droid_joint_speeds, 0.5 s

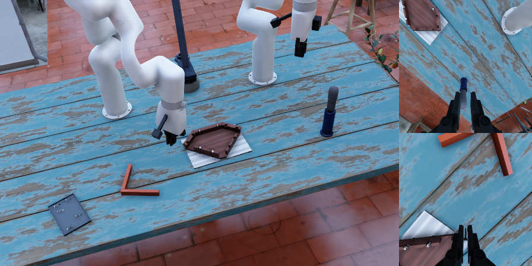R joints 52 0 -23 140 -11 44 80, 416 -161 100, 1 -14 -99, -70 -71 10, 6. L joints 54 -40 -37 125 -23 89 74, 390 328 338, 0 0 -100, -76 65 0, 17. Camera 1536 -288 1113, -73 15 -67, 27 96 -7

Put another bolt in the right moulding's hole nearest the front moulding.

[0.18, 0.28, 0.09, -0.35, 0.88, 0.20, -0.55, 1.00, 0.00, 0.00, 0.00, 0.00, 0.00, 0.00, 0.00, 0.81]
